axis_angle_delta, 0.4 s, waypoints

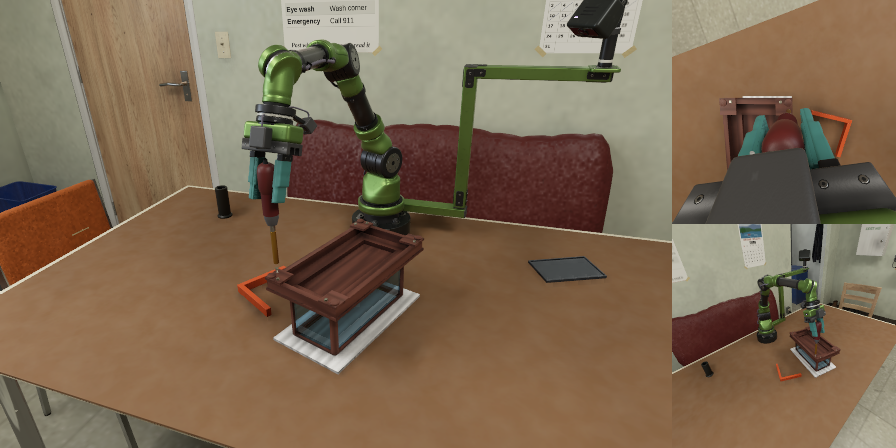R 526 -63 314, 34 -3 -94, -13 -99 -1, 39. Camera 1206 332 625, -84 -33 -43, -35 94 -3

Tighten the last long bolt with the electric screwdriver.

position: -0.1 0.0 -0.8; gripper: 2.9
